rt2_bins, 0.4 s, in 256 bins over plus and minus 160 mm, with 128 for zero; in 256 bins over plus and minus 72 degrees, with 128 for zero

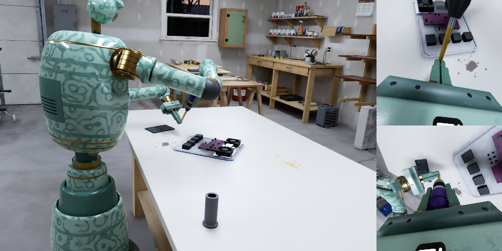R 507 -177 208, 4 50 -86, -7 -86 -50, 32. L 513 -93 86, -5 -73 -68, -100 7 0, 2. Base. Camera -716 -1223 557, 72 63 -28, 66 -75 4

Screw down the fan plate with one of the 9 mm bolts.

0 128 127 130 128 128 128 255 128 128 128 128 128 128 255 128 128 128
